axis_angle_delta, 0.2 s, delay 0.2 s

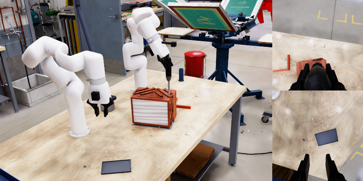R 400 -451 290, 0 0 -100, 92 40 0, 34. L 494 20 402, 50 8 -86, 16 -99 0, 34. Camera 1299 -1315 907, -57 73 -39, 80 59 -7

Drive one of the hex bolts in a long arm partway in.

right position: 0.0 0.0 0.0
left position: 0.0 0.0 -0.4; rotation: -0.37 -0.91 -0.19 0.1; gripper: 0.0
